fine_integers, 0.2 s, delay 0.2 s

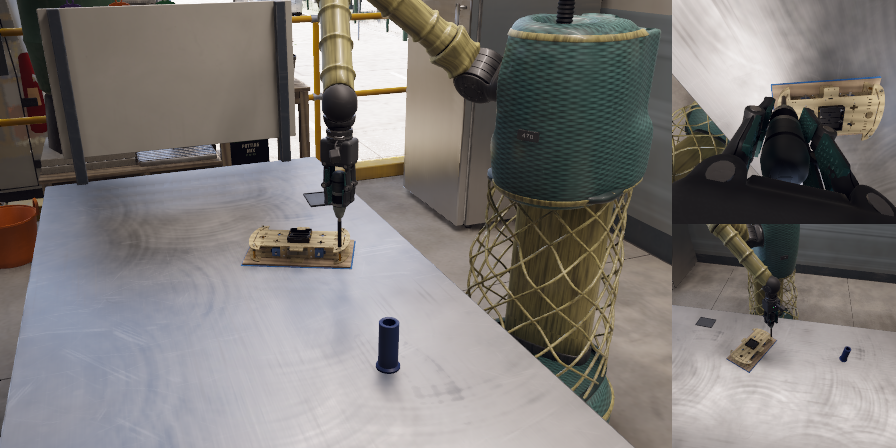R 661 -269 189, 0 -1 -100, 26 -97 1, 35. Base. Camera 1798 690 750, -70 -60 -39, -65 76 -1
66059,-26923,18874,31065,4037,-33,3471,0,0,0

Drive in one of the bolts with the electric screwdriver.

65883,-26869,18308,31094,4039,-44,2490,2,0,3
